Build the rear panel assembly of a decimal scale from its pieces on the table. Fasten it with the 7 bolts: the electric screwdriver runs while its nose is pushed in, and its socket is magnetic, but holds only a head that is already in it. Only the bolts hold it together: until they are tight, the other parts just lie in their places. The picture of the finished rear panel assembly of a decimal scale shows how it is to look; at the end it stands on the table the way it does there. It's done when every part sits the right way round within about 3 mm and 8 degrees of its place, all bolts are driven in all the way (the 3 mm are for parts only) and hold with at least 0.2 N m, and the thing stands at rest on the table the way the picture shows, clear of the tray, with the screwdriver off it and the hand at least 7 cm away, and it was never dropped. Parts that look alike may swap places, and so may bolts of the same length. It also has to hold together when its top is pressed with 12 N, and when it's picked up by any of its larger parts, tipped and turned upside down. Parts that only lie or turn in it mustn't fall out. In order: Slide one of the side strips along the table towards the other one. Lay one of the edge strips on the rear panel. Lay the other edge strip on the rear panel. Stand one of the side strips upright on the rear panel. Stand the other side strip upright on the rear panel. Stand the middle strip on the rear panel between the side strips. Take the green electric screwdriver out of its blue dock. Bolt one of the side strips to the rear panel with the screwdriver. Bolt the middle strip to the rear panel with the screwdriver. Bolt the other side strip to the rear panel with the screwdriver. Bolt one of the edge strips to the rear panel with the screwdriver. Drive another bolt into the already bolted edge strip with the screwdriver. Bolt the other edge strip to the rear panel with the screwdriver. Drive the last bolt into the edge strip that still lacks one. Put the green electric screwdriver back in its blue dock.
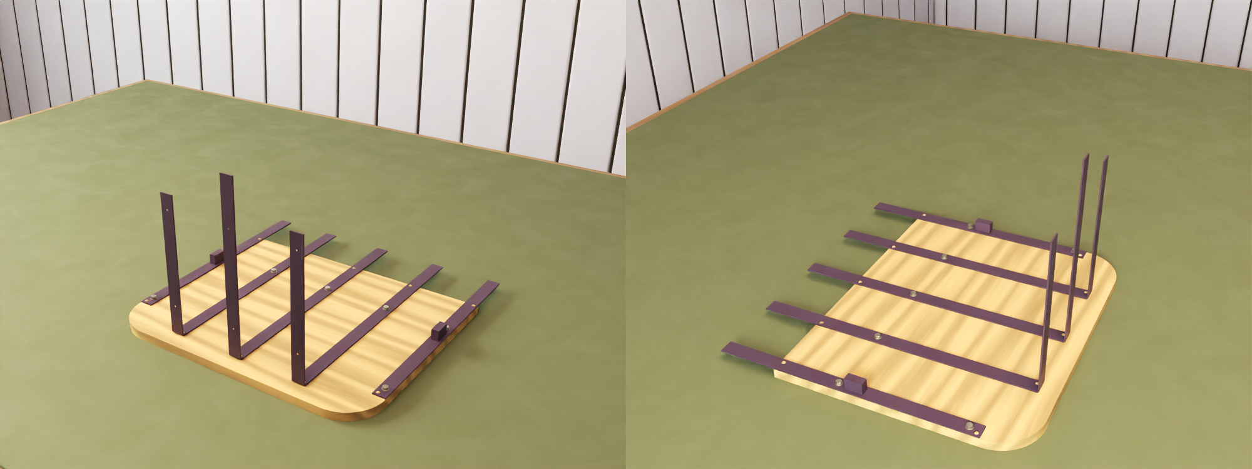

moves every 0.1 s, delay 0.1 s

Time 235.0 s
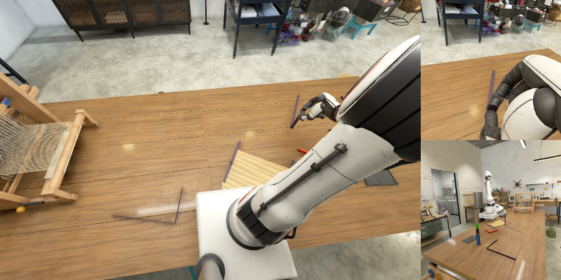C558 R605648382467589531557492582000t525558654i527575656m509564589r485561580l468559572e550529282

hold
hold
hold
B497502500
B490506500
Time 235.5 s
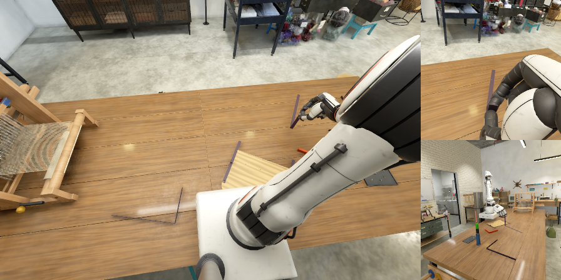C558 R605648382467589531556492582000t525558654i527575656m509564589r485561580l468559572e550530282

B481511500
B474515500
B466520500
B459524500
R499498498501500499500 B453528501
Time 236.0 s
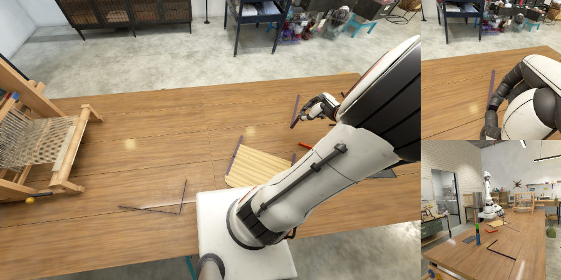C558 R606651376467589530555493583000t525558654i527575656m509564589r485561580l468559572e550532273

B449530501
B445533500
B443534500
B440535500
B440535501
